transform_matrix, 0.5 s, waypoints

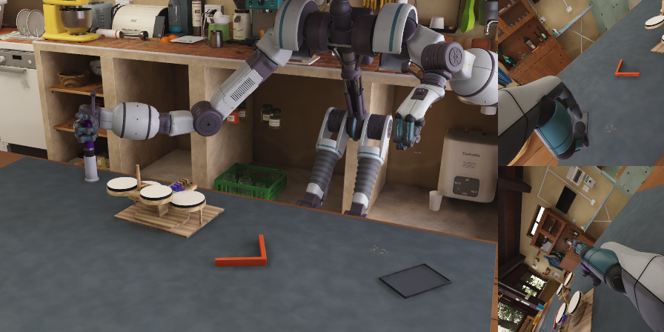R 729 -599 935, 15 99 -1, 99 -15 -2, 0, tips 83 118 98, 32 87 123, 7 76 117. L 690 400 1036, 0 0 -100, -99 17 0, 0, tips 24 -44 134, 27 -72 135, 9 -54 93. Base. Camera 2140 709 1547, -82 -44 -37, -47 88 0
right matrix: 0.022 0.988 0.150 0.729 0.002 -0.151 0.989 -0.599 1.000 -0.021 -0.005 0.935; gripper: 0.000; thumb: 0.083 0.118 0.098; index: 0.032 0.087 0.123; middle: 0.007 0.076 0.117
left matrix: -0.171 -0.985 0.001 0.690 -0.985 0.171 0.002 0.400 -0.002 -0.001 -1.000 1.036; gripper: 0.000; thumb: 0.024 -0.044 0.134; index: 0.027 -0.072 0.135; middle: 0.009 -0.054 0.093
base: 0.000 0.000 0.000

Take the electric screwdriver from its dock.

right matrix: 0.043 0.987 0.154 0.733 0.010 -0.155 0.988 -0.597 0.999 -0.041 -0.017 0.934; thumb: 0.074 0.122 0.097; index: 0.032 0.076 0.115; middle: 0.007 0.070 0.110
left thumb: 0.025 -0.044 0.133
